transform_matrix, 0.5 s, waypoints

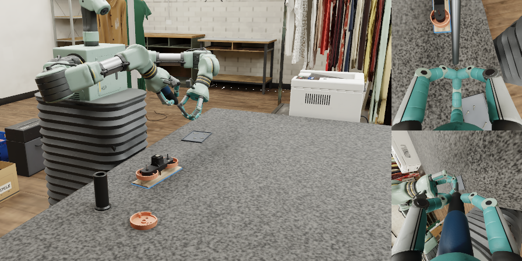R 450 -94 245, 17 70 -70, -71 -40 -57, 22, tips 0 -19 145, 16 8 146, -16 12 145. L 471 16 136, -13 -56 -82, -93 -22 30, 0, tips 0 8 133, 6 -4 134, -7 -4 133. Base. Camera 1107 -1359 555, -39 87 -30, 92 40 0
right matrix: 0.679 -0.715 0.169 0.450 -0.595 -0.400 0.697 -0.094 -0.431 -0.574 -0.696 0.245; gripper: 0.022; thumb: 0.000 -0.019 0.145; index: 0.016 0.008 0.146; middle: -0.016 0.012 0.145
left matrix: 0.345 -0.930 -0.127 0.471 -0.796 -0.219 -0.565 0.016 0.498 0.296 -0.815 0.136; gripper: 0.000; thumb: 0.000 0.008 0.133; index: 0.006 -0.004 0.134; middle: -0.007 -0.004 0.133
base: 0.000 0.000 0.000

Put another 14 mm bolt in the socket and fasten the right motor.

right matrix: 0.919 -0.369 0.136 0.445 -0.353 -0.620 0.701 -0.105 -0.175 -0.693 -0.700 0.256; gripper: 0.007; thumb: 0.000 0.005 0.132; index: -0.013 -0.008 0.125; middle: 0.013 -0.008 0.124
left matrix: 0.345 -0.930 -0.127 0.471 -0.796 -0.219 -0.564 0.016 0.497 0.296 -0.816 0.135; thumb: 0.000 0.002 0.130; index: 0.001 0.002 0.129; middle: -0.001 0.000 0.129
